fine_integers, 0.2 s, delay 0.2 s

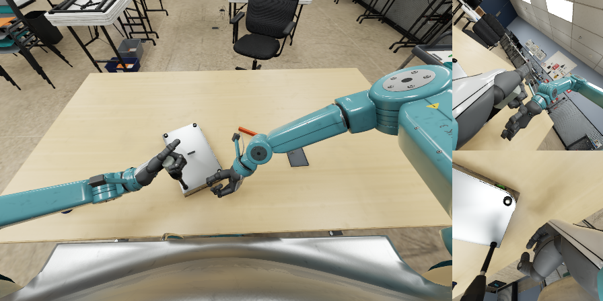R 301 54 864, -21 94 -28, -26 -33 -91, 4, tips 18 33 106, 18 60 108, 7 44 74. L 311 96 987, -33 -94 6, -94 33 1, 0, tips 67 -94 80, 22 -39 75, 5 -36 73. Base. Head -1 58. Camera 130 -2 1368, 53 -1 -84, -2 -100 0
30104,5355,86397,-18653,1027,3889,376,1797,3331,10594,1811,6049,10788,667,4365,7351,31112,9578,98742,9330,-12927,9692,0,6667,-9422,8023,2202,-3881,7493,513,-3639,7276,0,0,0,-218,10068

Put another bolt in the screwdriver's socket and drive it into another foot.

30154,5373,86378,-18654,1033,3894,418,1800,3235,10606,1823,6112,10780,665,4373,7370,31172,9713,98302,9231,-12804,9642,0,6451,-9548,8020,2238,-4017,6829,489,-3918,6603,3,4,0,-217,10068
